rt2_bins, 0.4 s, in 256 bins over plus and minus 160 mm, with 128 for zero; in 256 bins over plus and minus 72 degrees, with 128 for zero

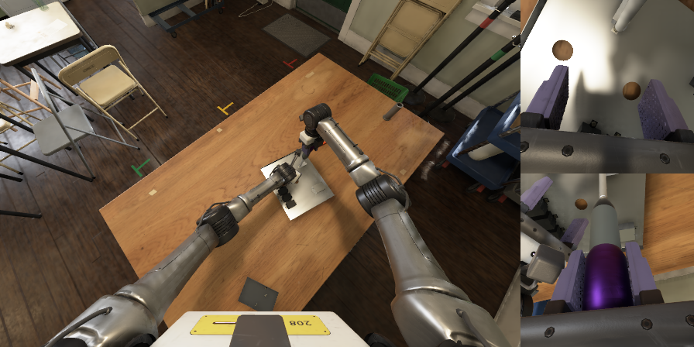R 591 -216 216, -20 -10 -98, 48 -88 -1, 36. L 541 -159 77, 42 -35 -84, -64 -77 0, 70. Base. Head 0 69. Camera 216 0 883, 36 0 -93, 0 -100 0

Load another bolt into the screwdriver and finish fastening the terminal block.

0 127 127 150 128 128 128 255 76 138 130 134 132 119 174 128 128 128 128 128
